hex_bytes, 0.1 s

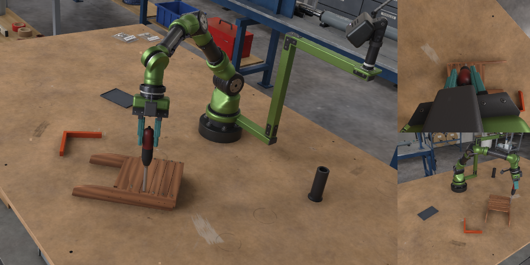R -57 702 1120, 0 96 -28, -100 -1 -3, 31. Camera 1696, 6 51 86, 99 -11 0

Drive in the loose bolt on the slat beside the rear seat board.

7F8807807800800800FFF
